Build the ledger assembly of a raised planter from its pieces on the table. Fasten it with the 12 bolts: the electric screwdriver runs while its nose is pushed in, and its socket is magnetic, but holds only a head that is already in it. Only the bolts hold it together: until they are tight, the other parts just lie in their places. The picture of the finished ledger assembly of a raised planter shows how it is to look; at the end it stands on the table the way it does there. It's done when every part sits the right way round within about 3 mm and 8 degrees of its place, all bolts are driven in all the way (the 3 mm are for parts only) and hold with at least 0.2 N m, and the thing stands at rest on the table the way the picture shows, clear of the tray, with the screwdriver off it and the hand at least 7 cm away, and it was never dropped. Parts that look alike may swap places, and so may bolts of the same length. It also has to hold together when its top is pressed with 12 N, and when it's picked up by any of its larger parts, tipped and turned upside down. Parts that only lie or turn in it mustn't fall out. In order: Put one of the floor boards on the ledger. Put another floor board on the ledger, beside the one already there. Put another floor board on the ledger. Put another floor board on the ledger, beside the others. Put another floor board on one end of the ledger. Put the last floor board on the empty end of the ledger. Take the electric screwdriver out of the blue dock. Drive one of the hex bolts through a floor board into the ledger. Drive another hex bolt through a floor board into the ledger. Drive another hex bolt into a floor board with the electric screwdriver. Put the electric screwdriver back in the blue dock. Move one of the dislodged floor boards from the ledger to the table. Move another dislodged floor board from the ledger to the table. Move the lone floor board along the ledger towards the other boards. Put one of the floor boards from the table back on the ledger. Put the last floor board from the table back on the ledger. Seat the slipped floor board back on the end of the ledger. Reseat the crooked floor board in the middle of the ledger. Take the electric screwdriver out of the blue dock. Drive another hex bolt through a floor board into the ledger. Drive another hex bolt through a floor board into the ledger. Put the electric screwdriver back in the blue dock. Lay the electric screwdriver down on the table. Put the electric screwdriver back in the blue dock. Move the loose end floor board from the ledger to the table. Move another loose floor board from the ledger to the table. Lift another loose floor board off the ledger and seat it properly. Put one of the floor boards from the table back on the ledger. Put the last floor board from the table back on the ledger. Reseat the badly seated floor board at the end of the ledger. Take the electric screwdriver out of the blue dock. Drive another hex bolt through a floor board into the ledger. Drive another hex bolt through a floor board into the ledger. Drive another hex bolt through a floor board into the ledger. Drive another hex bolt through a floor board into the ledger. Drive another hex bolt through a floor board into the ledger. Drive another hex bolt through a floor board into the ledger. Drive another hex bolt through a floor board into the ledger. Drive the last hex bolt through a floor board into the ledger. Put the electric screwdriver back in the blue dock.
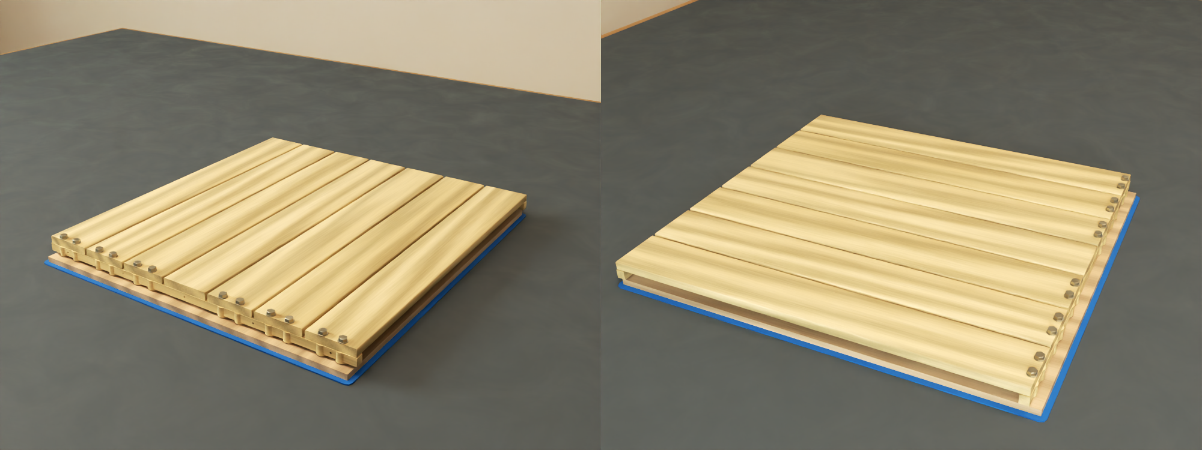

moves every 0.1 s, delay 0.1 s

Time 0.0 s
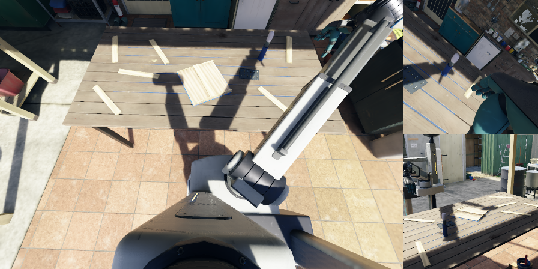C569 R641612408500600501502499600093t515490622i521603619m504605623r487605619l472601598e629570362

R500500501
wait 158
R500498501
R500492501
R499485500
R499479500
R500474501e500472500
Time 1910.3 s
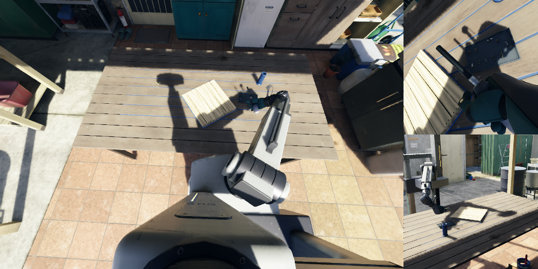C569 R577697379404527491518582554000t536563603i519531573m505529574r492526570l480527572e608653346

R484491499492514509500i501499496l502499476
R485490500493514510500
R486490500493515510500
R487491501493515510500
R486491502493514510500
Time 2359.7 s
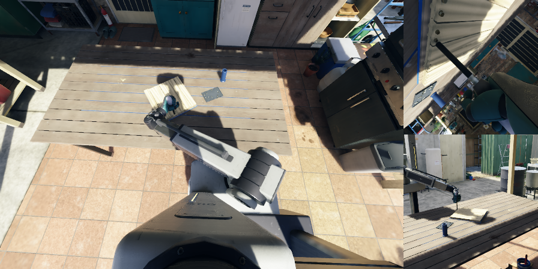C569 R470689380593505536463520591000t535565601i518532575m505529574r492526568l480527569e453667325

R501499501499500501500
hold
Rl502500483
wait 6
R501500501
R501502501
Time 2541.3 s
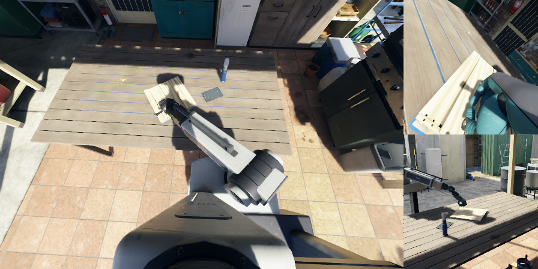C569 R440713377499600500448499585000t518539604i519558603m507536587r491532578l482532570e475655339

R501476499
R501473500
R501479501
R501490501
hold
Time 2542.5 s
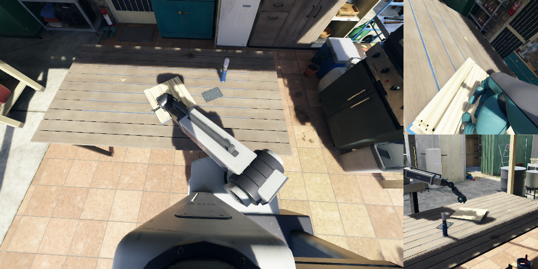C569 R440703377499600500448500585032t518520618i517580620m505553611r490539599l480535582e475646338

Rt498471504i503522500m500545513r496564521l491562519
Rt499484499i503510498m500528501r500543503l493550502
Rt499493499i502504499m500514499r501519496l499523496
Rm500508499r501507498l501508497
Rt499499500l501504498 B498500500
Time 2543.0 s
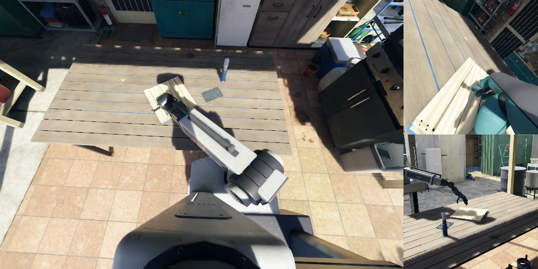C569 R440703377499600500448500585093t516491622i521603619m504604623r487605620l472597601e475646338

Rl499504498 B488501500
B473502499
B461503499
B458503499
B465503499
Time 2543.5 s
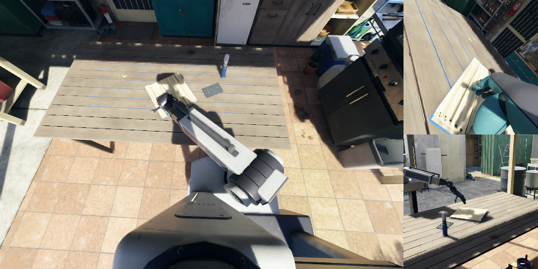C569 R434700370499600500448499586093t515490622i521603619m504605623r487606620l471601599e469644331

B480502500
hold
hold
hold
hold
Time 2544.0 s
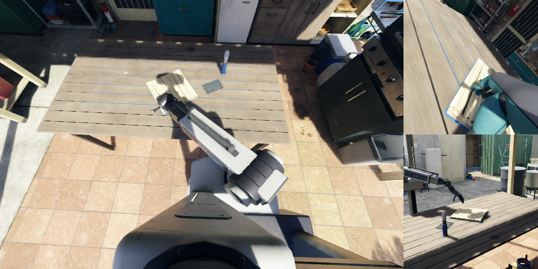C569 R441702376499600500448500586093t515490622i521603619m504605623r487606620l471601599e476645336

hold
hold
hold
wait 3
R501499502500500499500t500503500i500499500m500498500r500498500l501499501
R504493507503500495500t500506500i500496501m500495500r500495500l501497502
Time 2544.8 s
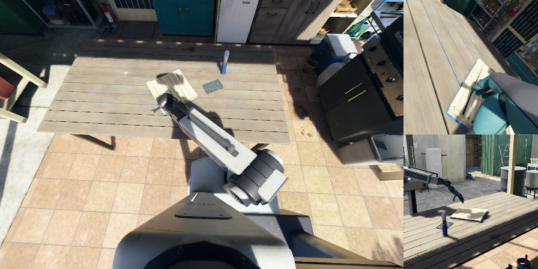C569 R441702376500600500448500586093t515491622i521603619m504605623r487605620l471601599e476645336

R508487512506500491500t500506500m500495500
R512487518507500488500t500506500m500495500r500496500l500497502
R516488523509500485500t500505500m500495500r500496500l500497502
R520490528510500483500m500495500r500496500l500497502
R522491532510501483500i500503499m500499500r500497500l500498501
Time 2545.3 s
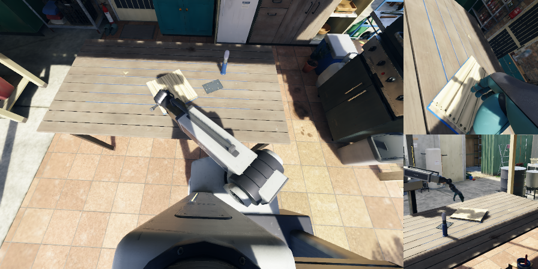C569 R448696385520597513448500586084t515499622i521600620m504597623r487599620l472596601e472641340

R525493536510501483500t500512500i500497501m500497500r500498500
R527494539510500483500t501526499i499490503m500494500
R529495540510500484500t502535496i499483504m500490500
R531496540510500484500t501522497m500492500
R533495540510500483500t499478501i500504499m500505500
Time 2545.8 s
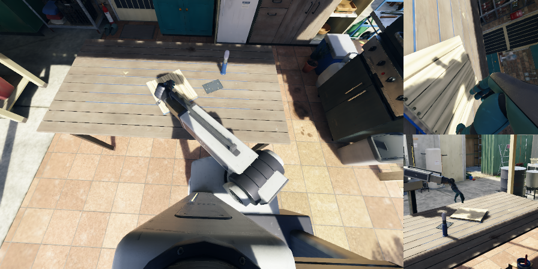C569 R463692405548583528449500586045t516528620i521588623m504589623r487596620l472595602e472643351

R535495539510500484500
R536497538509500485500
R537498536509500485500
R538498536509500485500
R539498537509500486500
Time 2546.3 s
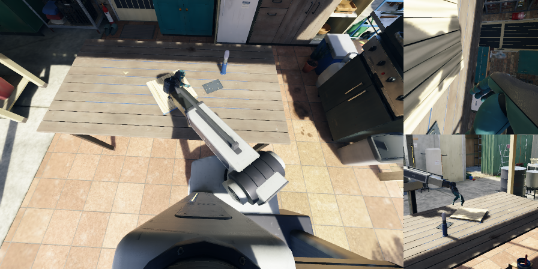C569 R484689427571558541450500586079t515501622i521595622m504595623r487596620l472595602e479650364

R539499538508500486500
R538499536508500487500
R538499535508500487500
R539498534508499487500
R539498532507499488500
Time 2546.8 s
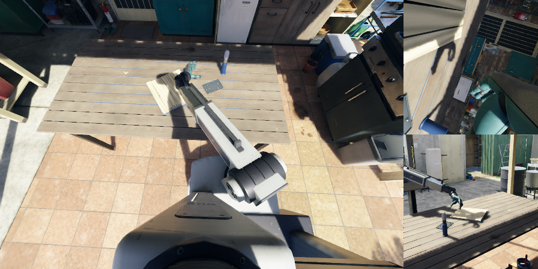C569 R505687447582532547450500586079t515501622i521595622m504595623r487596620l472595602e490659378

R541498531507500488500
R542498532507500488500
R542497531507500489500
R538497528506500490500
R532497522505500492500
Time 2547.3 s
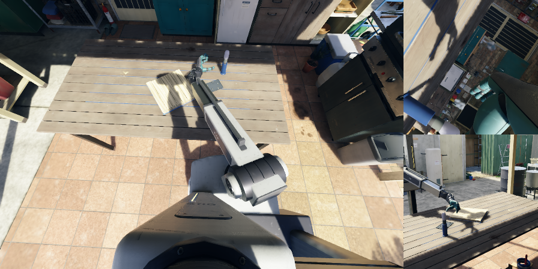C569 R525684462586511549450500587079t515501622i521595622m504595623r487596620l472595602e505667392

R526498516504500494500
R520499511503499495500
R512499506
hold
R502500501
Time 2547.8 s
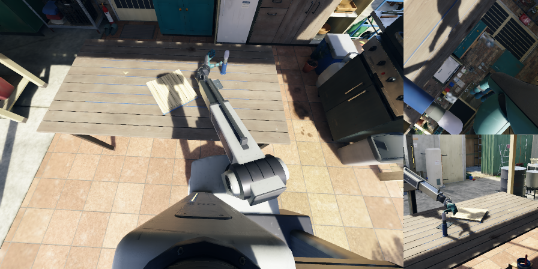C569 R535683468586500550450500586079t515501622i521595622m504595623r487596620l472595602e512670396

hold
R501500500
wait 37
R503500501t500503500i500498501m500498500r500499500l500498501
R509501504t500504500i500495501m500495500r500496500l500496502
R515502507500501500500t500501500i501500500m500499500r500496500
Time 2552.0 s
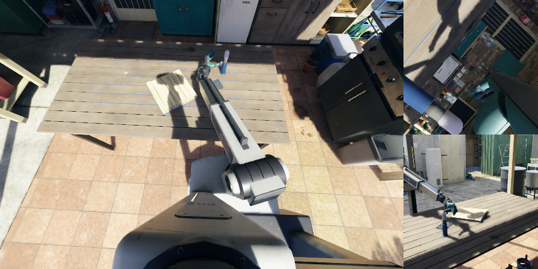C569 R536683468586500550450500586077t515502622i521594622m504594623r487595620l472594602e513670397

R518504509t501513500i500494501m500497500r500496500
R518505509t502528497i500486502m500492500
R519504508t502535493i499481501m500489499
R519503508t499491500i500503500m500501500
R514502507m500505500
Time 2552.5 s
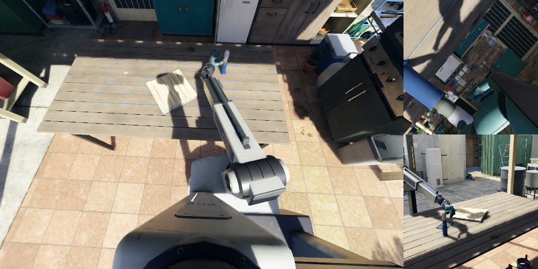C569 R546685473587500550450500587036t516530619i520578624m504584622r487591620l472591604e521672402

R511501505
R509500504
R509499505
R509500505
R508501505
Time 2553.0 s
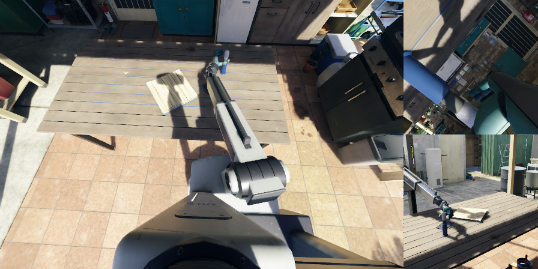C569 R551685476587500550450500587069t515506622i521590623m504590623r487591620l472591604e525672404

hold
R502500501
Rt500502500i500498500m500498500r500499500l500498501
Rt500505500i500495500m500495500r500496500l500496501
Ri500494500m500495500l500496501
Ri500493500m500495500r500496500
